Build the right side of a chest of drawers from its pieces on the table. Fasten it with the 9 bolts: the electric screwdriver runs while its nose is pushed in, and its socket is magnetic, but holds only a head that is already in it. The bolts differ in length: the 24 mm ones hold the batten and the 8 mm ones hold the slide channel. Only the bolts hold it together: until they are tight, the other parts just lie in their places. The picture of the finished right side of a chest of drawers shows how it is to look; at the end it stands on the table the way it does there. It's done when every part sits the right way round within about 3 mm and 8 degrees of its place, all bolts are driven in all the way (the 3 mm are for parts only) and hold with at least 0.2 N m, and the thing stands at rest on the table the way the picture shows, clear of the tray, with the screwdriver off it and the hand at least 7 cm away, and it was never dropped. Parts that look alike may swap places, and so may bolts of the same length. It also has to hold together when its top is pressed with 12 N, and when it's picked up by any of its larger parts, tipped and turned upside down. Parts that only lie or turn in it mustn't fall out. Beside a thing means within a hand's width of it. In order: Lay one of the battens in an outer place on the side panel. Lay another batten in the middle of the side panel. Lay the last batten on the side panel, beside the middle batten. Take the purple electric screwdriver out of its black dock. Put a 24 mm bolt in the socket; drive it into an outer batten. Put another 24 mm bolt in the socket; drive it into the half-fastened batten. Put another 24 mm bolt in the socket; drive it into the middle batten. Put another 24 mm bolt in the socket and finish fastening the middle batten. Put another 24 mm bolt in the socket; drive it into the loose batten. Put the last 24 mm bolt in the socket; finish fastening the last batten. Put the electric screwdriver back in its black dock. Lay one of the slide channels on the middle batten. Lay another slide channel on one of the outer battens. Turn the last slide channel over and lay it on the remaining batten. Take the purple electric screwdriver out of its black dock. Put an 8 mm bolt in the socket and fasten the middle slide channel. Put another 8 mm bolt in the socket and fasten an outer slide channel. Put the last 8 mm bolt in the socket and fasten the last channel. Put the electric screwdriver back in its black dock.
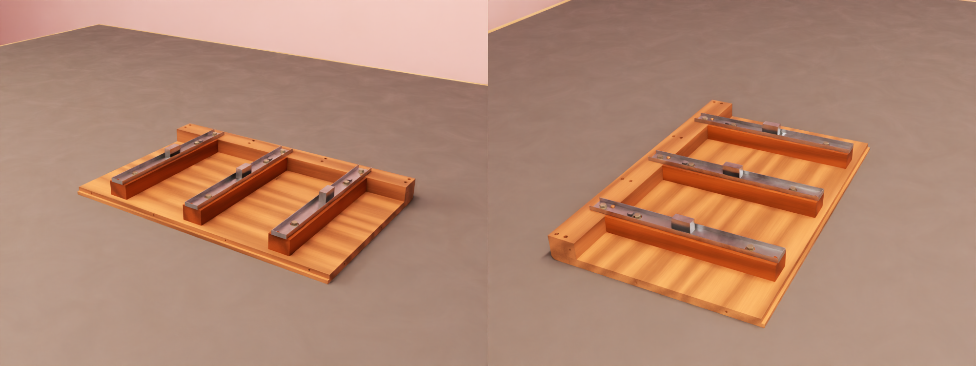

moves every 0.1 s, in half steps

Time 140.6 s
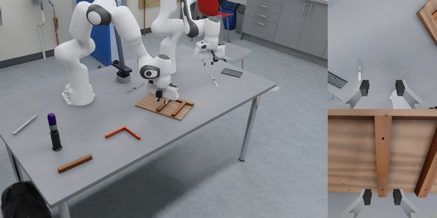C532 R514733636500600499589500455038e436600632 L587695694499600499405498470047e530581777

hold
hold
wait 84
R499500498500502500508
R496496493500506500500
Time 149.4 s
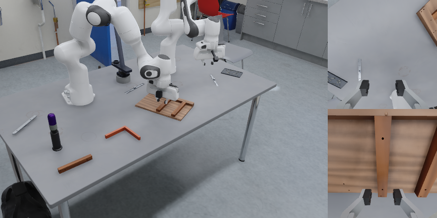C532 R514733636500600499589500455038e436600631 L587695694499600499405498470047e530581777

R490490485500514500500
R480480470498528501500
R468472454497540503500
R458466439497552503500
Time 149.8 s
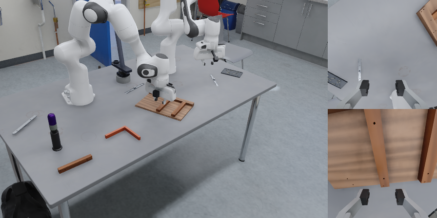C532 R510730630499600498579500439046e431596632 L587695694499600499405498470047e530581777

R451462431495562504500
R445458424494570502500
R441458419493572504500
R439462418493572504500
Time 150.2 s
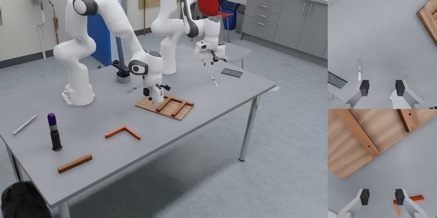C532 R498721615496600496541498409046e421590636 L587695694499600499405498470047e530581777

R441468416494570502500
R438478413493572501500
R436486410491574502500
R435494413491572502500
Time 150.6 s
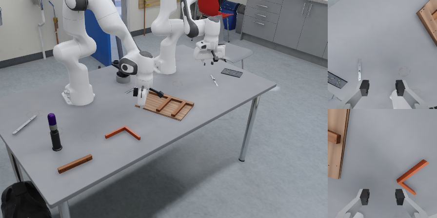C532 R486716598493600495488494401046e414587638 L587695694499600499405498470047e530581777

R437496417490570501500
R435500416490570501500
R435500413489572499500
R437500415489572499500
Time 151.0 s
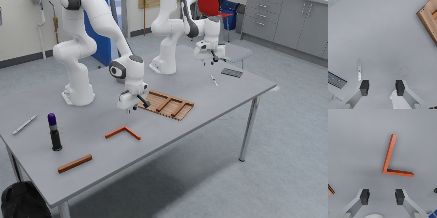C532 R473716580490599492440488421046e411586635 L587695694499600499405498470047e530581777

R439498418489570499500
R440498415487570498500
R439498410485572497500
R438502413486570496500
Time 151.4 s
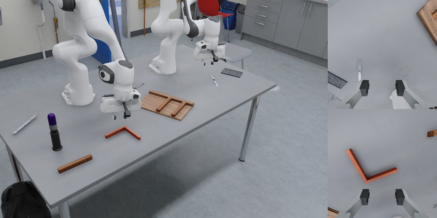C532 R462716564487599490411485458046e409587630 L587695694499600499405498470047e530581777

R440506415486568496500
R438512416486570496500
R440516415485572495500
R438522416485570495500
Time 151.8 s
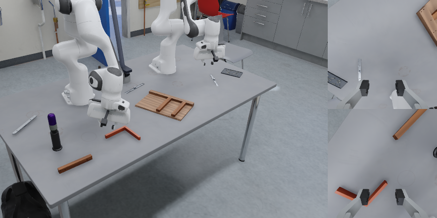C532 R448718544485598488402487516046e410590623 L587695694499600499405498470047e530581777

R439526418483568496500
R442530421483566496500
R445534424483562493500
R452538436485550495500
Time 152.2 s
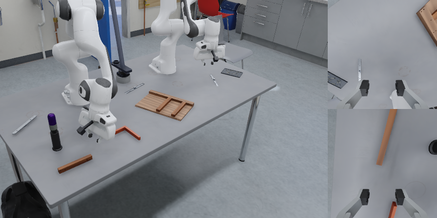C532 R435724527482597486422495562046e414597613 L587695694499600499405498470047e530581777

R461538449489538496500
R476534466493522498500
R483530477496512498500
R494522490497504500500
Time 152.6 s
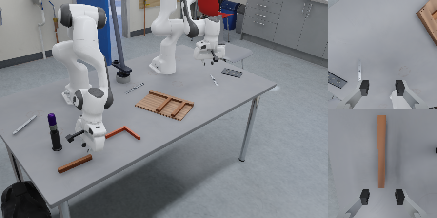C532 R429730519481597484435500576046e417603606 L587695694499600499405498470047e530581777

R496514495
R499506498
hold
hold
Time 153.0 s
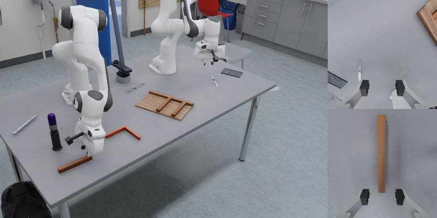C532 R428733518481597484436500577046e418604605 L587695694499600499405498470047e530581777

hold
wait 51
R500502500
R501508502
R501516502
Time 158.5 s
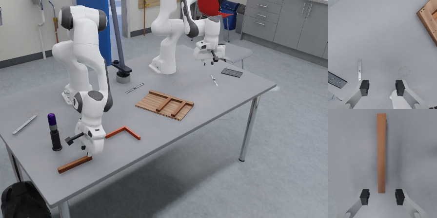C532 R429734518481597484436500577046e418605605 L587695694499600499405498470047e530581777

R503524500
R502530499
R503534500
R502530499
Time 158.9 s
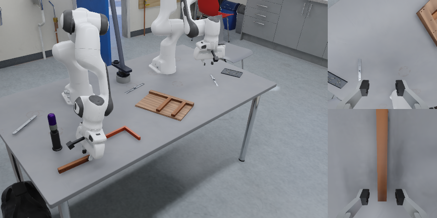C532 R429740518481597484436500577046e420608602 L587695694499600499405498470047e530581777

R501526502
R498520501
R500516500
R502508499499498498460
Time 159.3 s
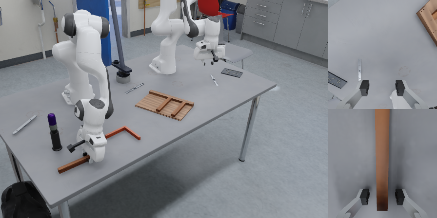C532 R429744518481597484436500577046e422611600 L587695694499600499405498470047e530581777

R500504500500498500460
R500500500500500500460
R500500500500500500470
hold
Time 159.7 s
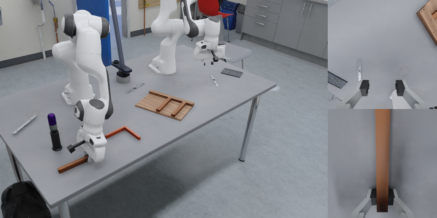C532 R429744518481597483435501576017e422612600 L587695694499600499405498470047e530581777

hold
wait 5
Re525504510
hold
hold
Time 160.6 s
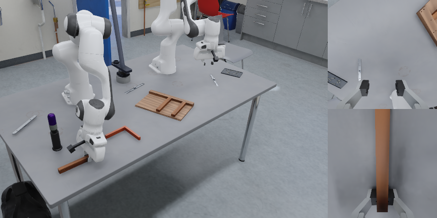C532 R429744518482597484435501576017e425612601 L587695694499600499405498470047e530581777

hold
hold
hold
hold
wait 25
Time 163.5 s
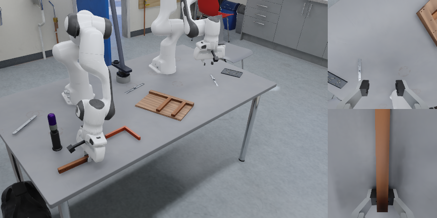C532 R429744518481597483435501576017e425612601 L587695694499600499405498470047e530581777

R500496500 L496500495501504502500
R498488501 L488498489503508503500
R500476503 L478494474505516506500
R504466505501498502500 L466490461509526508500
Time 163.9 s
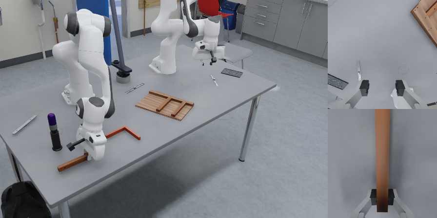C532 R429742518481597483435501576017e424610602 L585695691496600501403497476047e531581775

R512458514503490503500 L453484443512536511500
R522450526502480506500 L439480429513542515500
R535452547504466510500 L432478418514546519500
R549462563505454515500 L430478415513548521500
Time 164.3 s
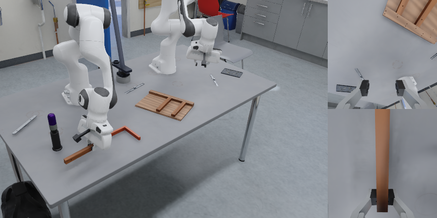C532 R434732524480596482425497566017e423603610 L573691677488599513401488504047e531582765

R557470572503448516500 L428480414511548522500
R559474578503444516500 L427480412510546523500
R562476581502440517500 L431482414508542525500
R566478583500436518500 L438482416507538526500
